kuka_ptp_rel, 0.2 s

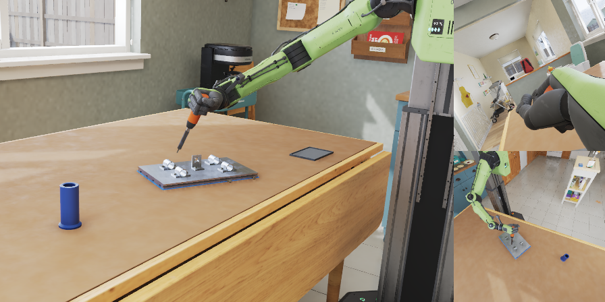R joints -11 57 68 36 118, 502 -488 202, 66 68 -32, 75 -57 33, 0, tips 35 65 102, 20 39 66, 5 38 66, -10 35 60. Torso joints 743. Base. Camera 1672 338 466, -81 -53 -25, -56 83 5

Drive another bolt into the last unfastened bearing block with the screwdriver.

PTP_REL {A1 -0.99, A2 0.82, A3 -3.71, A4 8.01, A5 7.21}
